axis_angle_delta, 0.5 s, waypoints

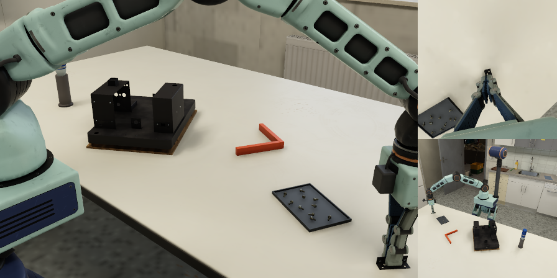R 446 -482 21, 0 0 -100, -67 -74 0, 0. Base. Camera -203 -670 514, 66 62 -42, 69 -73 0

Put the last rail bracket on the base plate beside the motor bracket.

position: 0.0 0.6 1.7; rotation: 0.02 -0.99 0.11 0.1
base: 0.0 0.0 0.0
